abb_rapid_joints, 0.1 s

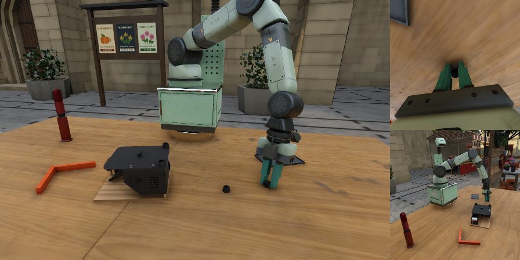R joints -57 63 -11 95 -3 21 87, 366 323 14, 16 -10 -98, 54 84 0, 20. Camera 934 229 353, -92 -21 -32, -22 97 0
MoveAbsJ [-56.7,62.8,-11.0,95.2,-2.7,21.3,86.8], vmax, fine, tool0;
g_MoveTo 19.9;

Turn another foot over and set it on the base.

MoveAbsJ [-56.8,62.5,-11.1,95.5,-2.7,21.2,86.9], vmax, fine, tool0;
g_MoveTo 0.3;
